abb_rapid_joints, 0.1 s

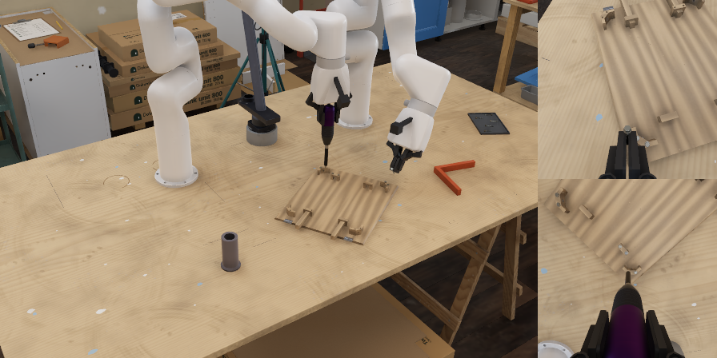R joints 30 -5 29 128 4 56 70, 282 45 197, 0 1 -100, -23 -97 -1, 35. L joints 12 2 4 144 67 32 -117, 462 153 94, 15 -55 -82, -97 -26 0, 2. Camera 1516 -924 983, -71 45 -54, 53 85 0
T_ROB_R: MoveAbsJ [30.0,-5.5,28.5,127.8,3.5,56.4,69.9], vmax, fine, tool0;
T_ROB_R: g_MoveTo 34.8;
T_ROB_L: MoveAbsJ [12.0,2.3,3.7,144.1,67.0,32.2,-117.4], vmax, fine, tool0;
T_ROB_L: g_MoveTo 1.9;

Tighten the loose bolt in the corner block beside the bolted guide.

T_ROB_R: MoveAbsJ [30.0,-5.4,28.5,128.6,3.6,55.7,69.8], vmax, fine, tool0;
T_ROB_R: g_MoveTo 0.5;
T_ROB_L: g_MoveTo 0.0;
